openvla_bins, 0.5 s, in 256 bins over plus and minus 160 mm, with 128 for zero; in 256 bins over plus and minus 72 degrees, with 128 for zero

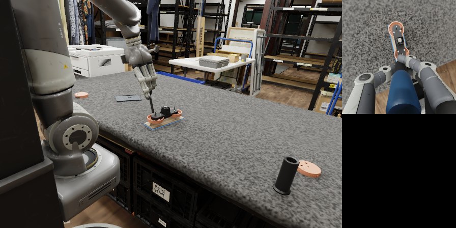R -108 -116 883, 20 87 46, 46 33 -82, 19, tips 0 -19 174, 30 4 177, 0 24 176, -30 95 176. Base. Camera 427, 7 -92 -40

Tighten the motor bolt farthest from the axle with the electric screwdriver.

130 128 130 130 128 127 8 128 128 128 128 128 128 128 128 128 128 128 128 128 128 128
